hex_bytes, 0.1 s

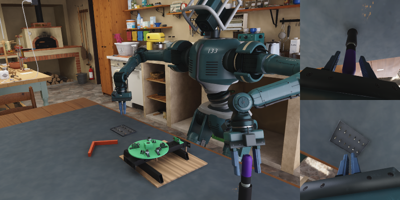R -181 474 1414, 1 100 -1, -99 1 10, 8. L 280 436 688, 4 94 -34, 99 0 13, 56. Base. Camera 584, -1 28 96, 100 5 0

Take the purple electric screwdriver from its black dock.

800800800800800800EA88077FC81E8008008007DB800800800
